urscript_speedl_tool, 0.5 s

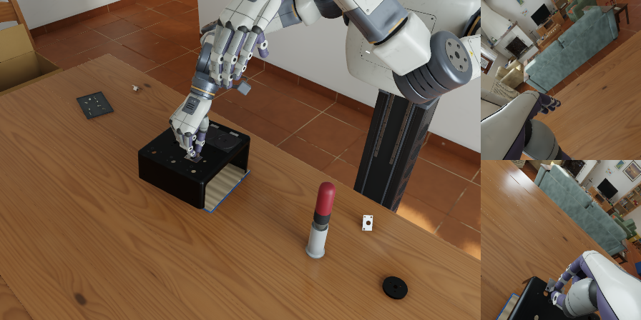R -112 656 775, -1 100 0, -58 -1 -81, 0, tips 16 37 124, 16 55 124, 7 45 63, -10 43 56, -22 42 51. L 1 333 619, 0 100 0, 68 0 74, 96, tips 15 12 123, 21 -106 124, 4 -106 125, -13 -107 122, -28 -104 102. Base. Camera 1611, 0 66 75, 100 0 0

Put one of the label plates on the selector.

speedl(in_tool([-0.001, 0.001, 0.008, -0.01, -0.01, 0.00]), a=5) # right
rq_move(255) # right
set_thumb([0.000, 0.000, 0.000]) # right
set_index([0.000, 0.000, 0.000]) # right
set_middle([0.000, 0.000, 0.000]) # right
set_ring([0.000, 0.000, 0.000]) # right
set_little([0.000, 0.000, 0.000]) # right
speedl(in_tool([0.000, 0.000, 0.000, 0.00, 0.00, 0.00]), a=5) # left
rq_move(0) # left
set_thumb([0.000, 0.000, 0.000]) # left
set_index([0.000, 0.000, 0.000]) # left
set_middle([0.000, 0.000, 0.000]) # left
set_ring([0.000, 0.000, 0.000]) # left
set_little([0.000, 0.000, 0.000]) # left
set_base([0.000, 0.000, 0.000])
